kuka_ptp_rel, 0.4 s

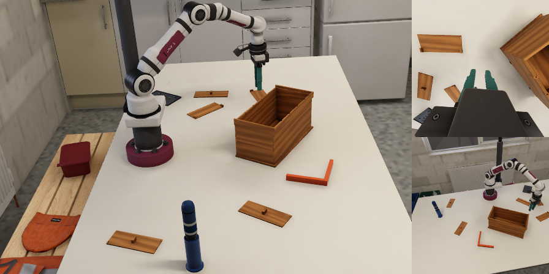R joints -36 47 71 -21 74 3, 405 290 126, 0 -1 -100, 21 -98 1, 22. Camera 363 -1603 975, -8 87 -49, 100 5 -8

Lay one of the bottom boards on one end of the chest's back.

PTP_REL {A1 -4.06, A2 15.65, A3 -18.94, A4 -1.44, A5 4.09, A6 -0.06}
